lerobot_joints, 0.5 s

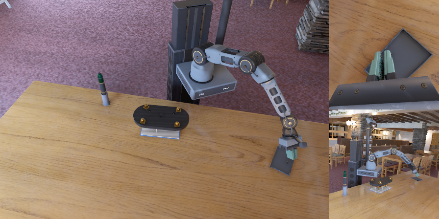R joints -21 64 66 -40 19 56, 713 211 50, 60 1 -80, 0 -100 -1, 6. Torso joints 480. Base. Camera 1111 -624 1088, -64 23 -73, 33 94 1
{"j1.pos": -21.1, "j2.pos": 64.2, "j3.pos": 65.6, "j4.pos": -39.8, "j5.pos": 19.0, "j6.pos": 55.6, "grip.pos": 6, "t1.pos": 479.9, "forward.pos": 0.0, "left.pos": 0.0, "turn_left.pos": 0.0}

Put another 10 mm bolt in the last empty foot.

{"j1.pos": -10.6, "j2.pos": 58.8, "j3.pos": 71.1, "j4.pos": -29.7, "j5.pos": 22.7, "j6.pos": 54.1, "grip.pos": 4, "t1.pos": 479.8, "forward.pos": 0.0, "left.pos": 0.0, "turn_left.pos": 0.0}
